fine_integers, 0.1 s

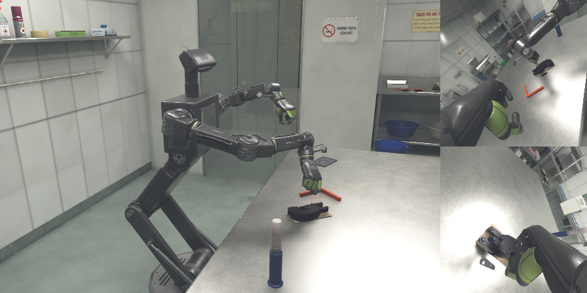R 575 -50 91, -22 -6 -97, 68 -73 -10, 10, tips 18 30 107, 17 65 109, 6 44 74, -10 41 66, -22 39 60. L 400 302 287, 16 -14 -98, -75 63 -21, 16, tips 17 -25 106, 17 -69 107, 6 -44 74, -10 -40 66, -21 -39 59. Base. Camera 762 -1513 749, -36 89 -30, 93 37 -2
57467,-5043,9120,-28807,-11472,3543,961,1756,2962,10660,1737,6495,10869,641,4351,7376,-957,4076,6577,-2157,3917,5986,40006,30226,28663,-12852,27555,-2934,1575,1679,-2526,10648,1708,-6851,10737,599,-4351,7418,-975,-4025,6604,-2083,-3899,5925,0,0,0

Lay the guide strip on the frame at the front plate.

57461,-5036,9114,-28806,-11478,3548,3407,1756,762,12360,1437,9095,12569,636,4380,7382,-956,4076,6587,-2148,3918,5994,40003,30219,28667,-12849,27551,-2931,1596,1726,-2489,10610,1701,-6873,10731,655,-4339,7431,-978,-4030,6606,-2072,-3929,5899,-2,-17,0
